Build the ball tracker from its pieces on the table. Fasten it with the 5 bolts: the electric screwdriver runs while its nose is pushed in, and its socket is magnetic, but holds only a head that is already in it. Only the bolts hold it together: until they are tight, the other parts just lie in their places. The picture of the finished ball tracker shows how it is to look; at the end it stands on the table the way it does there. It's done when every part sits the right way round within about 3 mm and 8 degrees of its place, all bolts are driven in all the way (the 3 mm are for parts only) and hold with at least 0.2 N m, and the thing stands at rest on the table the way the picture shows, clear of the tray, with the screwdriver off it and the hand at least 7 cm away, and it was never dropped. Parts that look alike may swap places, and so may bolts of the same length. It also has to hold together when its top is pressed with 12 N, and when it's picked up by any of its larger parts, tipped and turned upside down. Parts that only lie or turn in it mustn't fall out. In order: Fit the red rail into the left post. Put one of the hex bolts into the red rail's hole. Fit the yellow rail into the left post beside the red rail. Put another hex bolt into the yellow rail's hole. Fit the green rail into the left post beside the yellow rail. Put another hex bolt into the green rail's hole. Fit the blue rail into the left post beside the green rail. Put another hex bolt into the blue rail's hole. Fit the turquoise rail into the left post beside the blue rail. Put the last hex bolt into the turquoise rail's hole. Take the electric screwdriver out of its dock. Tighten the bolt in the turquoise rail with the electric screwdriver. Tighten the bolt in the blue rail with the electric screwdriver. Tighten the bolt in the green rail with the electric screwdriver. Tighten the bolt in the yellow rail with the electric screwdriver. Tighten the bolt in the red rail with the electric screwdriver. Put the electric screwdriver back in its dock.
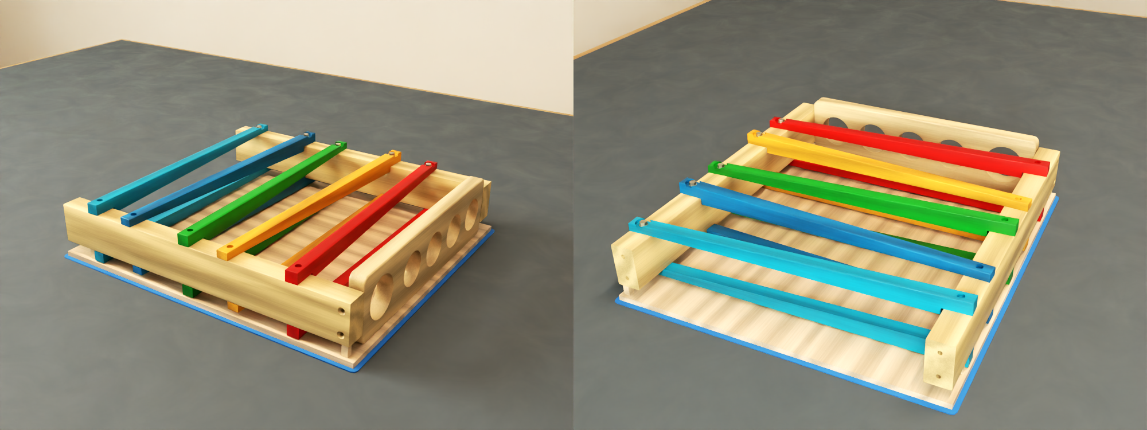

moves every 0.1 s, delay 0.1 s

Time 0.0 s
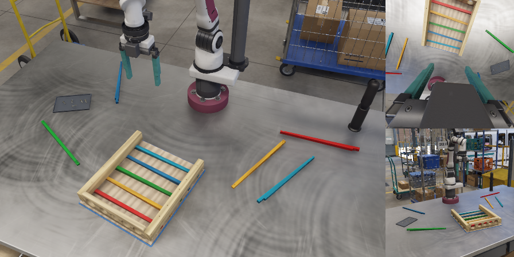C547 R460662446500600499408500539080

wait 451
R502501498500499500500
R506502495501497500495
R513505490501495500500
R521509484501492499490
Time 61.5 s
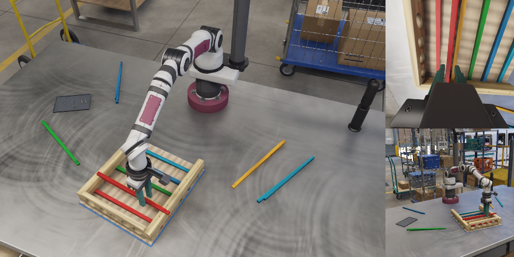C547 R457734390497600501554500584024

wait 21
R500500499500500500497
R501500498
R502500498499500500505
R502500497
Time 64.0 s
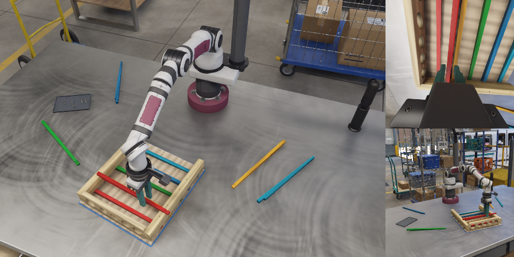C547 R458734389497600501554500584019

R502500497
R501500498
hold
hold
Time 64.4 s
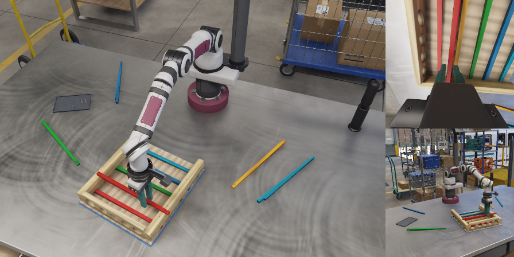C547 R458734388497600500554501584019

R500500500499501500481
hold
R500500500500500500500
hold
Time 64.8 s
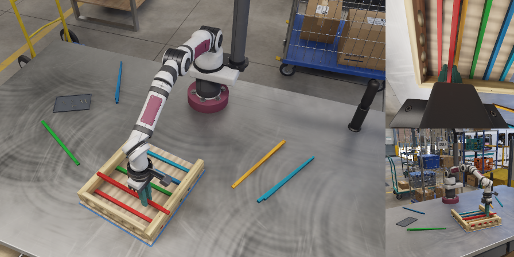C547 R458734388497600500555502583011

R500500500
R500498500
R499497499
R495496496499498501500
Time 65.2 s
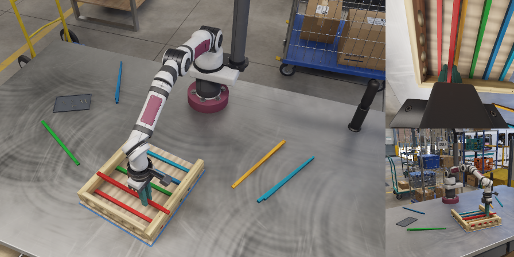C547 R458734388497600500555502584010

R492496494499497501500
R490497492499497501500
R490500492498498501500
R492502494498498501500
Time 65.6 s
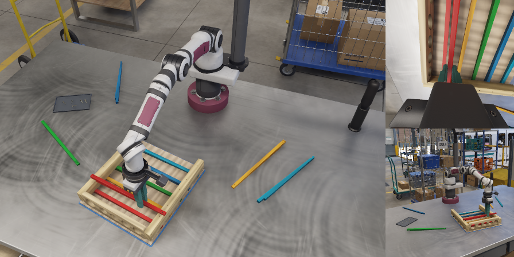C547 R455732386496600498552503586010

R495502496
R497501498
hold
hold
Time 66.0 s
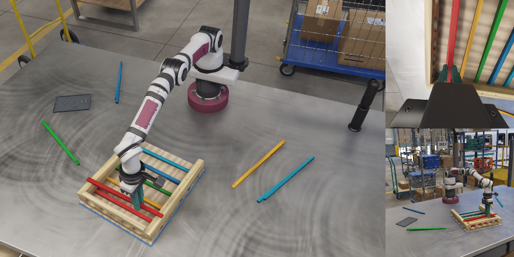C547 R453733384496600497550505586010

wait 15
R500501501
R500502501
hold
R499502500
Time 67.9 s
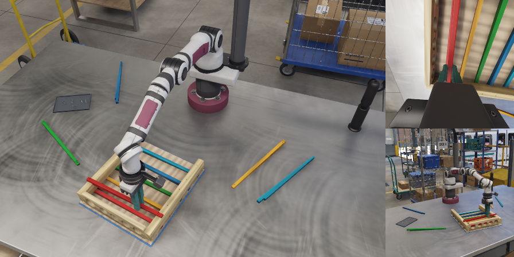C547 R453733384496600497550505586010

R499502500
R500502500
hold
hold
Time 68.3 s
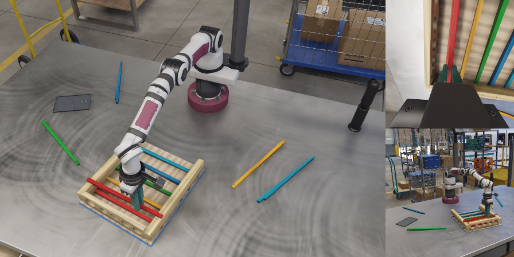C547 R453734384496600497550505586010

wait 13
R500500500
R500499500
R500498500500500499500
hold
R500500499
R501501499
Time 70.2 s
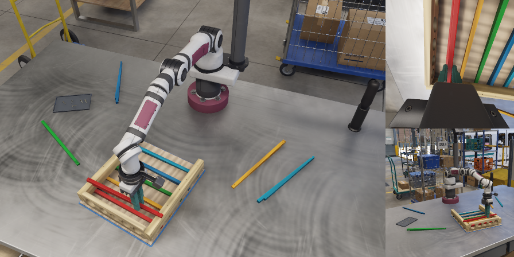C547 R453734384497600497550504586010

hold
R500501500
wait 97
R500500500500500500515
R500500500500500500509
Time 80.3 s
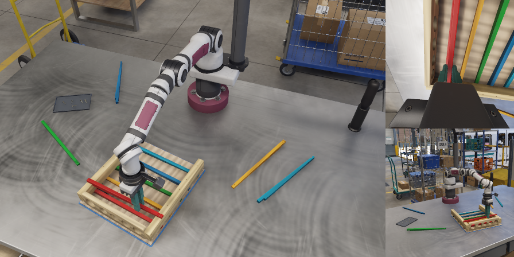C547 R453734384496600497550504586010

hold
hold
R500499500
R500496500
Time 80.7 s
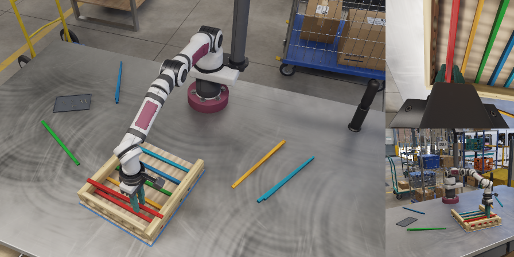C547 R453734384496600497550504586019

R500493500
R499488500
R496485502500500500503
R490485506500499500500
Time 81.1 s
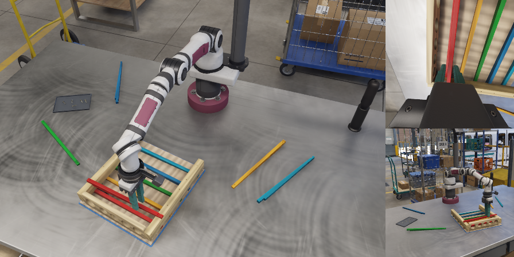C547 R452730384496600497550504586019

R481487512500498500500
R471490519501497500494
R464494526501495500493
R460497530501495501500
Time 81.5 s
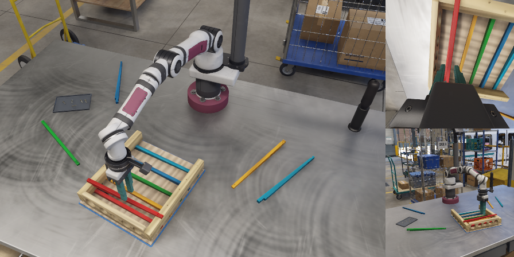C547 R442725391497600497547504588022

R459499532501495501495
R459500535501495501500
R461501537502495500500
R463502539502495500500
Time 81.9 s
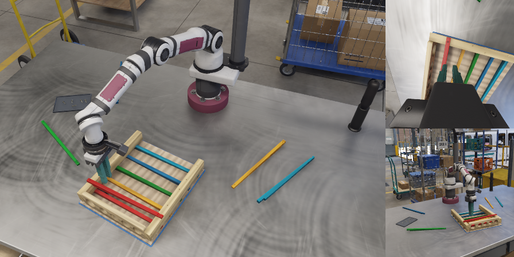C547 R425725406496600498540504592013

R464504540501495501497
R465505541501495501500
R467505542501494500500
R469505542501494500500
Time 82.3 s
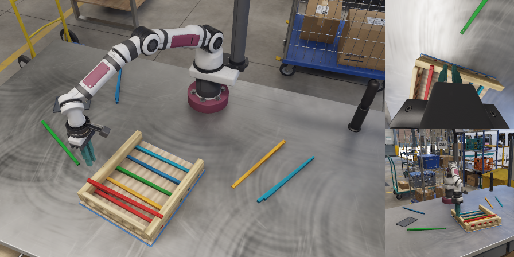C547 R410726424497600498532503595010

R471505544502495501500
R473505546502495501500
R475505548501495500497
R477504549501495500504
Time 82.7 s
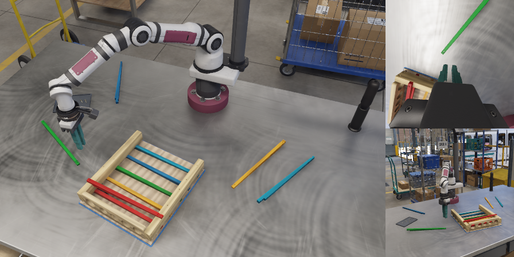C547 R397729444497600499524502597010

R479504550501495500490
R483504550501495500500
R486504550501495500506
R488506551501495500500
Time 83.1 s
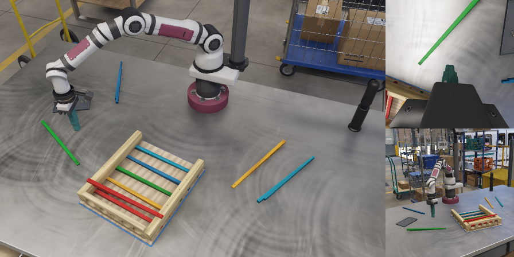C547 R390730467498600499516502599000

R489509552501495500500
R492510553501495500500
R494510552501495500500
R495509549501495500500
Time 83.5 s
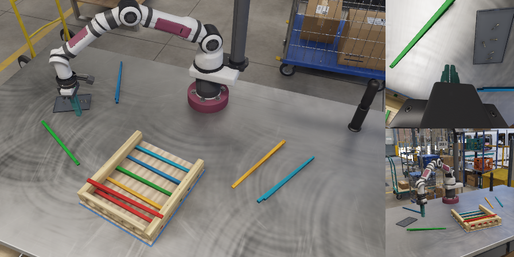C547 R386734490498600498508502600002

R496510543501496500500
R498512536501497500500
R499512527501497500500
R500511517
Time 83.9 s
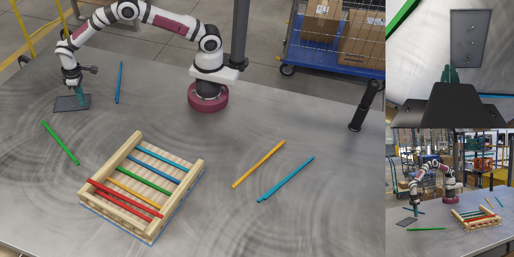C547 R385739508499600498502502600002

R500509509
R500507504
R500504501
hold
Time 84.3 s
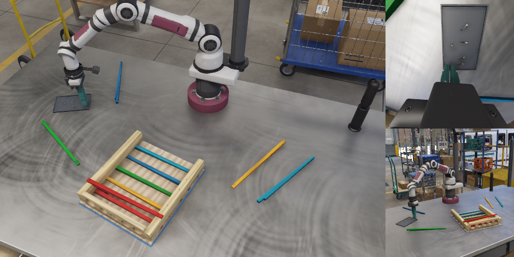C547 R385743511499600499501501600002

hold
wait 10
R500501500
R500503500
R500504500
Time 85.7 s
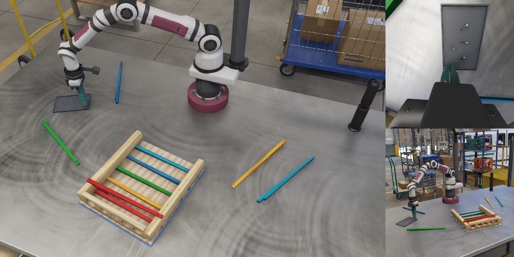C547 R385743511499600499501501600002

R500505500
R502505500
R504505500
R508503500
